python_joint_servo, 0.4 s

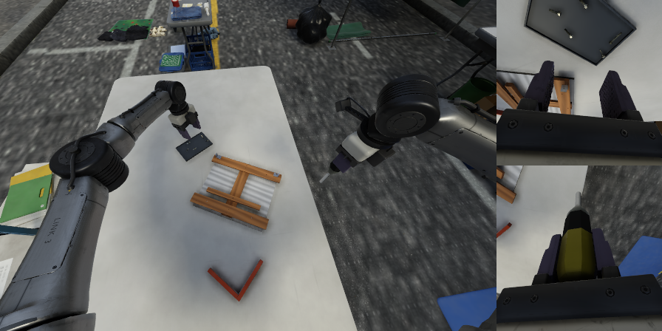R joints 90 56 -76 121 98 -102 36, 430 -250 294, 0 0 -100, 50 -87 0, 32. L joints 81 22 -92 42 98 -86 81, 684 241 107, -14 -12 -98, 88 -47 -6, 58. Torso joints 287. Base. Head 0 62. Camera 224 0 657, 47 0 -88, 0 -100 0
right.servo_j([1.575, 0.978, -1.323, 2.120, 1.708, -1.785, 0.633])
right.gripper.move(0.032)
left.servo_j([1.419, 0.377, -1.598, 0.725, 1.705, -1.498, 1.421])
left.gripper.move(0.058)
torso.move(0.287)
base.move(0.000, 0.000, 0.000)
head.move(-0.001, 1.083)

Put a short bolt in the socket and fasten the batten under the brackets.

right.servo_j([1.574, 0.978, -1.322, 2.120, 1.707, -1.783, 0.632])
right.gripper.move(0.000)
left.servo_j([1.399, 0.348, -1.647, 0.732, 1.654, -1.405, 1.881])
left.gripper.move(0.032)
torso.move(0.288)
head.move(-0.004, 1.082)
